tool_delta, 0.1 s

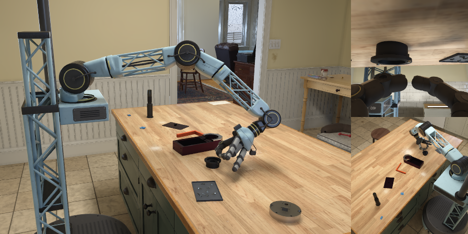R 189 539 1331, -82 53 -21, 21 -6 -98, 6, tips 0 -16 158, 30 125 157, 0 14 161, -30 124 157. Camera 1362, 0 26 96, 100 0 0

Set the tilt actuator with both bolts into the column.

R500500500501502502507t500495500i500500500m500504500r500501500
